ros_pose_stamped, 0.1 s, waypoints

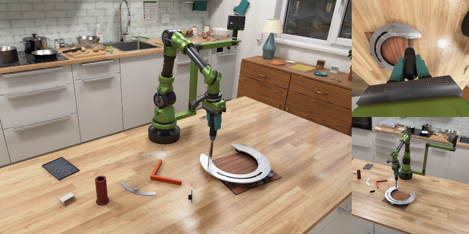R 339 18 205, 0 16 -99, -100 0 0, 30. Camera 1101 -796 747, -71 56 -42, 61 79 3
pose: {position: {x: 0.3394, y: 0.0177, z: 0.2049}, orientation: {x: -0.705, y: 0.704, z: 0.057, w: 0.056}}
gripper: {position: 0.0305}

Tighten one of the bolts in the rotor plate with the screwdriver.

pose: {position: {x: 0.3410, y: 0.0165, z: 0.2029}, orientation: {x: -0.705, y: 0.705, z: 0.058, w: 0.054}}
gripper: {position: 0.0002}
